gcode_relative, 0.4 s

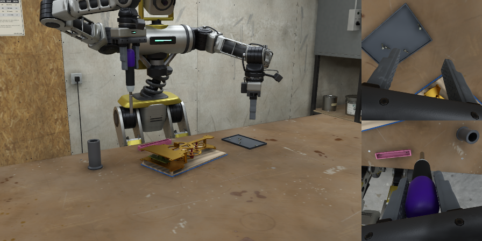R 419 -242 313, 0 0 -100, 36 -93 0, 34. L 521 179 128, 1 -1 -100, 81 -59 1, 60. Base. Camera 1606 -609 450, -88 41 -25, 42 91 -1

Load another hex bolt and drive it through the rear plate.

T1 G91 G1 X-21.1 Y-32.2 Z-0.4 A-0.1 B-0.1 C-4.8 S0.0
T2 G91 G1 X12.6 Y-43.0 Z0.2 A0.0 B0.0 C-4.8 S59.7
M100 (base) 0.0 -0.1 2.7
